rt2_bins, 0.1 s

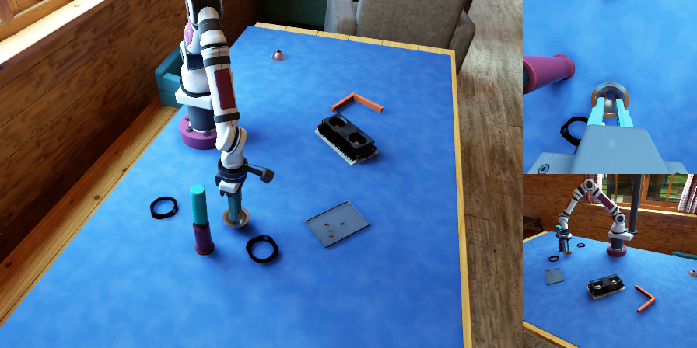R 229 -322 47, 0 0 -100, 0 100 0, 18. Camera 486 -901 814, -22 67 -71, 95 31 0

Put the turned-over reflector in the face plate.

0 128 128 126 128 128 128 197
